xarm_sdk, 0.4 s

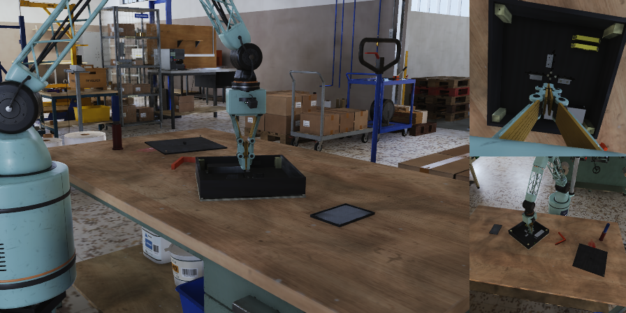R 331 -607 66, 0 0 -100, -29 96 0, 0. Base. Camera -1141 -808 419, 96 15 -22, 16 -99 0
arm.set_servo_cartesian([330.6, -606.8, 66.0, -179.9, -0.1, -163.4])
arm.set_gripper_position(0)
base.move(0.0, 0.0, 0.0)

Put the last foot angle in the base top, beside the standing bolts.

arm.set_servo_cartesian([330.5, -606.6, 50.4, -179.9, -0.1, -163.4])
